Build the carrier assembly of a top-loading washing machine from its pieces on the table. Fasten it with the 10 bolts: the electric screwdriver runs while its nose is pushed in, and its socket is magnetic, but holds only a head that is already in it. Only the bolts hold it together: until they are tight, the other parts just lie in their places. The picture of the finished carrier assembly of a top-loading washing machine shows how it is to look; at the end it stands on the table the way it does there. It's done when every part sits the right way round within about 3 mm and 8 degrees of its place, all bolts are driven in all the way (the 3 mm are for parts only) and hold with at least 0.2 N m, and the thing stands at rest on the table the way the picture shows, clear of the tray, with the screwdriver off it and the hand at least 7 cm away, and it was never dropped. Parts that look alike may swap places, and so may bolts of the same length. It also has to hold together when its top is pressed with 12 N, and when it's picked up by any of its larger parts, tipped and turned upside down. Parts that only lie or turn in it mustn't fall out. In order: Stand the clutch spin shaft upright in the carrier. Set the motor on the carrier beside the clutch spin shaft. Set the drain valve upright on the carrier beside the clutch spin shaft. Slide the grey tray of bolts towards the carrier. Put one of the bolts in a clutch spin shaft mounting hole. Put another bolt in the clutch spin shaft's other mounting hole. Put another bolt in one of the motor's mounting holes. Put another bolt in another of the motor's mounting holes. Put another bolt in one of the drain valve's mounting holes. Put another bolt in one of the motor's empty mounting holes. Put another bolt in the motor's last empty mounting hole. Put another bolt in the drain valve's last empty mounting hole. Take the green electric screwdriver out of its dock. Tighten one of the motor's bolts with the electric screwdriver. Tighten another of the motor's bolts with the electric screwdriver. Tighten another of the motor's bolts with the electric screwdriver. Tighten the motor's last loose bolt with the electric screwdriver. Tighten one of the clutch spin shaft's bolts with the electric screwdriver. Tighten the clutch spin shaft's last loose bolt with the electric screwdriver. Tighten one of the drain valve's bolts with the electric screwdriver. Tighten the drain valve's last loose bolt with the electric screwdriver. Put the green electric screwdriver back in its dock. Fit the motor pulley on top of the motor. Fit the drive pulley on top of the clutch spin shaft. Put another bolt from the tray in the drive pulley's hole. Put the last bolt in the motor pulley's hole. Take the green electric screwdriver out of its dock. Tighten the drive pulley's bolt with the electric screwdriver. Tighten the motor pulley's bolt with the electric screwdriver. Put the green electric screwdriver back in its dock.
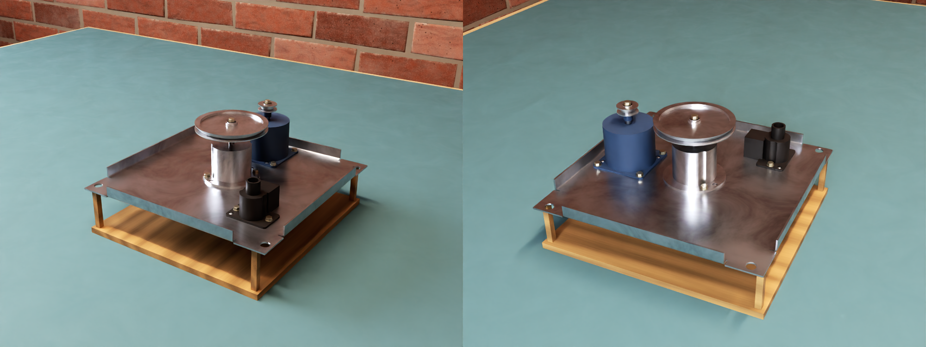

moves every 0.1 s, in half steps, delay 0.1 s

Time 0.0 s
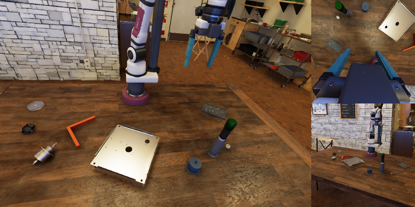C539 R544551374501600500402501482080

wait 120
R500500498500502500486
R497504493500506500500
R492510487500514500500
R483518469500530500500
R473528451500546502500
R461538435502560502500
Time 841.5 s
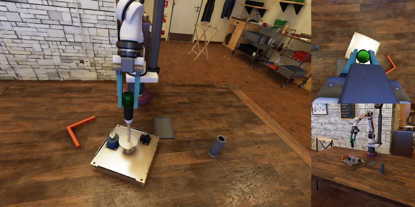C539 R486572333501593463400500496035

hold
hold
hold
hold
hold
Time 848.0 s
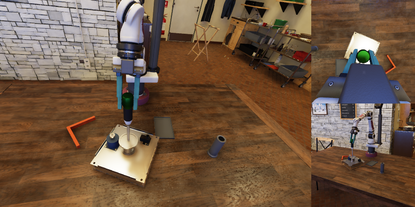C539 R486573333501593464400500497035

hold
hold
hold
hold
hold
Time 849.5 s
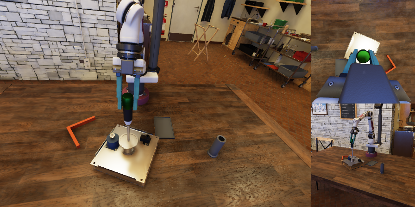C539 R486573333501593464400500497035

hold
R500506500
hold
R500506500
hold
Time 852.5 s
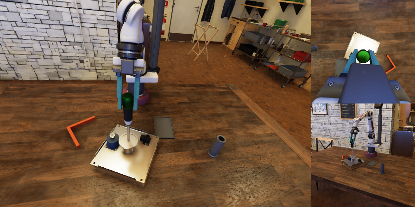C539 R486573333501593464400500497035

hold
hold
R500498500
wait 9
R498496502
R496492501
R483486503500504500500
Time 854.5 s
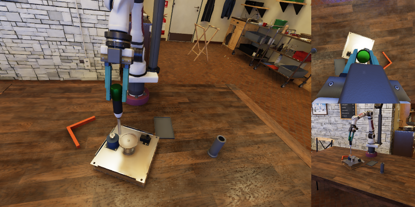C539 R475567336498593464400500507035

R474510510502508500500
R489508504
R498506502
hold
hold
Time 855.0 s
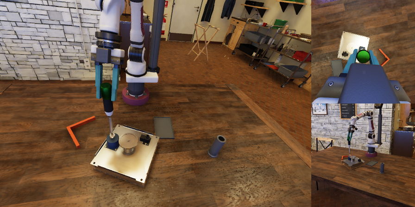C539 R469570338495594465401500513035

hold
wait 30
R500504500
R500508500
R500510500
R500508498
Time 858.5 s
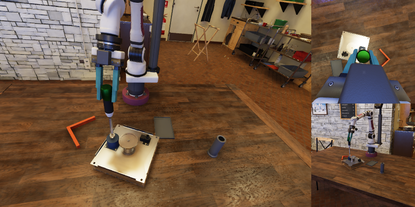C539 R469571338495594465401500513035

R500508500
R500510500
R500510500
R500510500
R500510502
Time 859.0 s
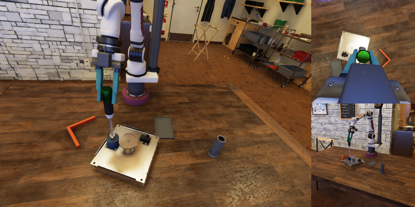C539 R469572338495594465401500513035

hold
R500508500
hold
hold
hold
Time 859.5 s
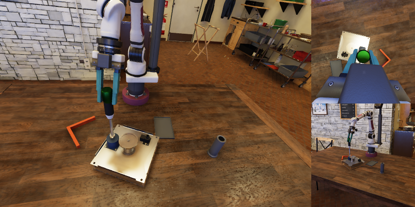C539 R469573338495594465401500513035

hold
hold
hold
hold
hold
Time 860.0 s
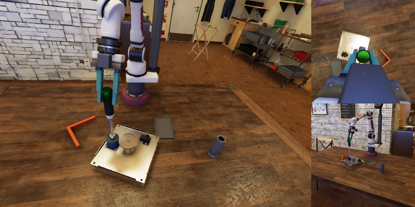C539 R469573338495594465401500513035

hold
hold
hold
hold
hold
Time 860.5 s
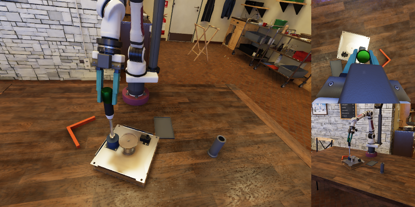C539 R469573338495594465401500513035

hold
hold
hold
hold
R500506502
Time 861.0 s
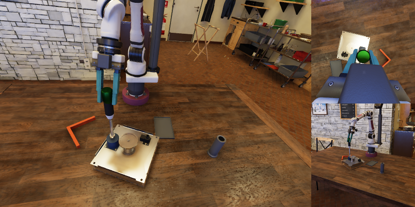C539 R469573338495594465401500513035

hold
R500506500
R500506500
hold
hold
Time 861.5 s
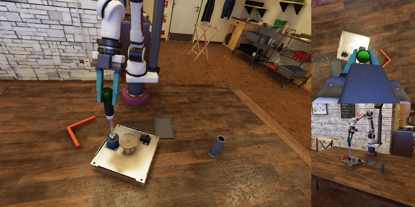C539 R469573338495593465401500513035

hold
hold
R500506500
hold
R500506502
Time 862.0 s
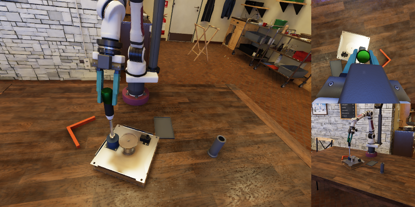C539 R469574338495594465401500513035

hold
hold
hold
R498506502
R498508502
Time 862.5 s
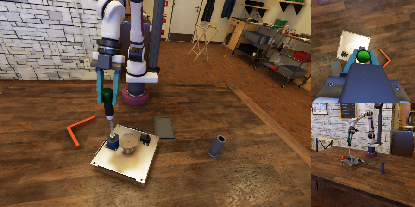C539 R469574338496593465401500512035

hold
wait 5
R500508500
hold
hold
hold
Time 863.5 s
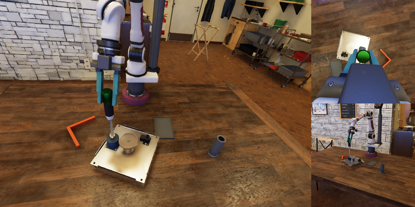C539 R469574338495593465401500513035

hold
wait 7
R500502502
R500496502
R500490502
R498488502
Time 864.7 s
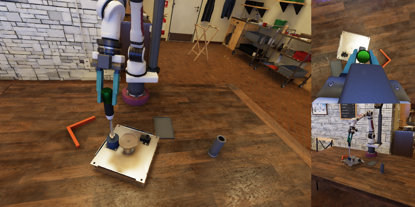C539 R469573338495593464401500513035

R498486500
R500492500
hold
hold
hold
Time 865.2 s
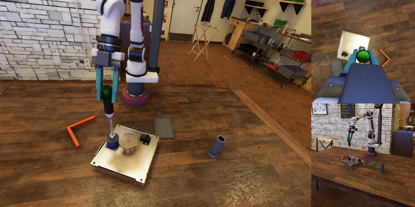C539 R469572338495594465401500513035

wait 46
R500498500
R502494498
R511488494500498500500
R524484486498494500500
R544484478498488500500
R567488470500482500500
R584492466500478500500
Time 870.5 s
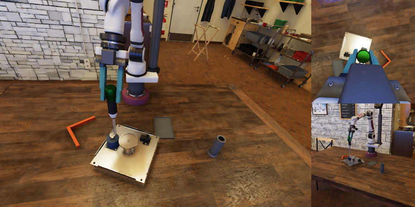C539 R476569334497594465400499507035

R594496466498476498500
R600496469498476498500
R603496473500476498500
R604496480500476498500
R605498486498478498500
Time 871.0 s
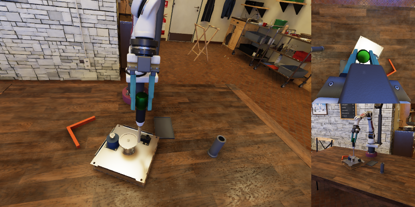C539 R502568326504594466401499486035

R605498490498478498500
R604496496498476498500
R603496500498476498500
R604496506500478498500
R604498510500478498500
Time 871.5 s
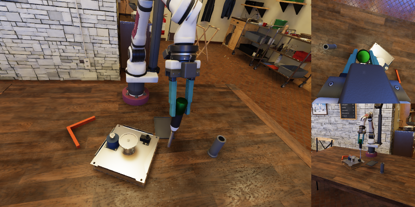C539 R529567325511594467406499466035

R605500516498478498500
R604502522498480498500
R601502528500480498500
R598500531500478498500
R598498535500478498500
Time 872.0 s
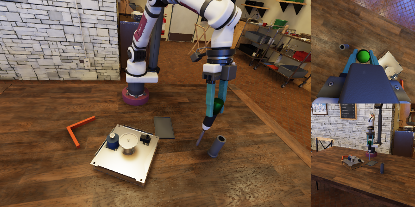C539 R556568330517594469414499450035

R595496537500480498500
R589496540498482498500
R577502538500484498500
R556508529500488500500
R535512520500492500500
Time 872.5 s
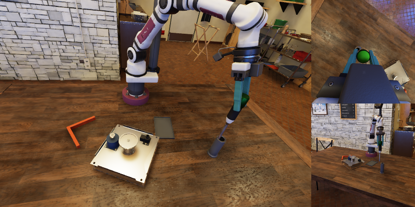C539 R578568339522594472422500437035

R517510511
R506506503500498498500
hold
hold
hold
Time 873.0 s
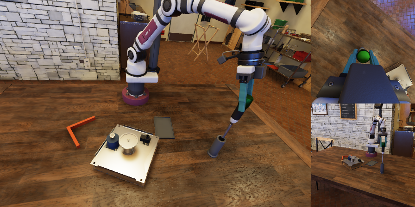C539 R583570342523593473425500434035

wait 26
R500504502
R500510502
R498522500
R498536500
R498550500
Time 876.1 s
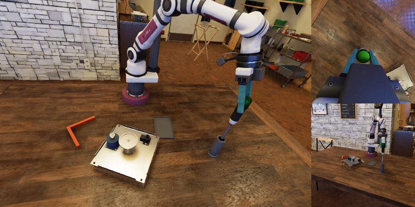C539 R582574342523593473425500434035

R498556502
R498556502
R499554504
R500546502
R500540502
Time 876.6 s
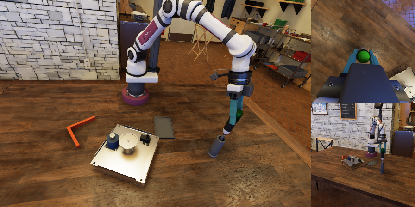C539 R582588342523593473425500434035

R500534500
R500530500
R500522500
R498516500
R500510500
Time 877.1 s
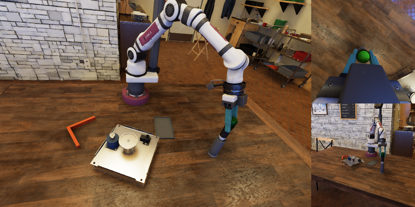C539 R582597342523593473424500434035

R500508500
hold
hold
R498500500
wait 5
R498500500500500502517
R498502500
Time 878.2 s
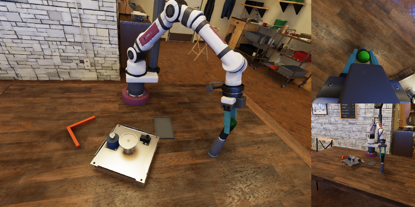C539 R582599342524593473424501434035

hold
hold
hold
hold
hold
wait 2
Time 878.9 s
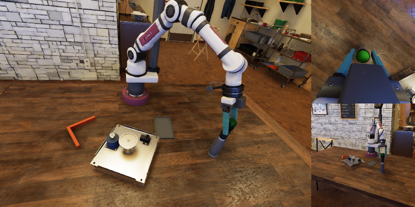C539 R582599342523593473424500434052

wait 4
R500500500500500500518
R500496502
R497488504
R495474507
R492460511
R490450515
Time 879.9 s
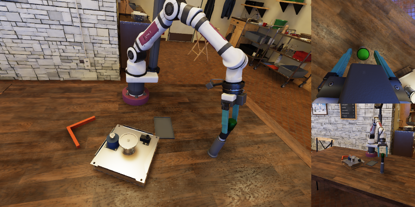C539 R581594344523593473424500434070

R490444515
R490444513
R491446509
R493458505
R495472503
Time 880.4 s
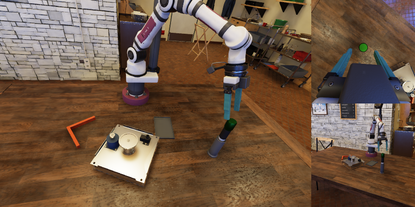C539 R579580346523593473425500434070

R498486502
hold
hold
hold
hold
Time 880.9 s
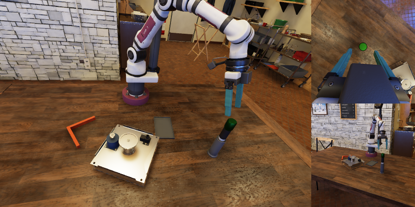C539 R578578347523593473425500434070

hold
hold
hold
hold
hold
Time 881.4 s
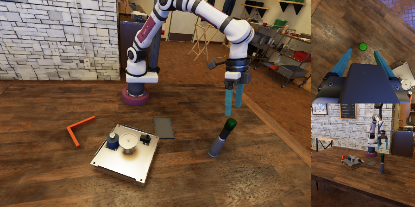C539 R578578347523593473425500434070

done
